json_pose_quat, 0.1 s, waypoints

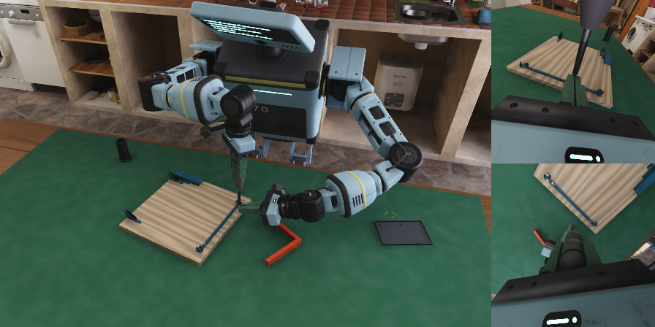R 512 0 229, 2 -3 -100, -75 -66 1, 35. L 511 12 80, 0 -96 -28, -100 0 -2, 1. Base. Camera 1317 261 889, -76 -23 -60, -27 96 -1
{"right": {"position": [0.512, 0.000, 0.229], "rotation": [0.010, 0.911, -0.413, 0.013], "gripper": 0.035}, "left": {"position": [0.511, 0.012, 0.080], "rotation": [0.419, 0.559, -0.572, 0.430], "gripper": 0.001}, "base": [0.000, 0.000, 0.000]}

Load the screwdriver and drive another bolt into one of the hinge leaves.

{"right": {"position": [0.511, 0.001, 0.230], "rotation": [0.009, 0.910, -0.415, 0.013], "gripper": 0.025}, "left": {"position": [0.510, 0.012, 0.080], "rotation": [0.420, 0.562, -0.570, 0.428], "gripper": 0.000}}
